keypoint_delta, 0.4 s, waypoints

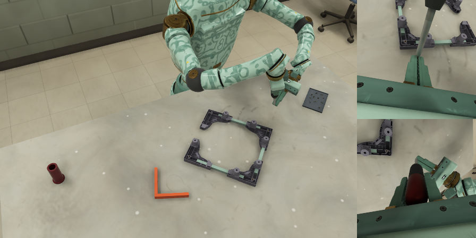R 392 841 904, 28 91 32, -6 -32 95, 32. L 443 987 965, -52 61 -59, -75 0 66, 2. Base. Camera 1086, 0 75 66, 100 0 0

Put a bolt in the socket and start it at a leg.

R501499501505487534491514470 L500499500503500497497500503
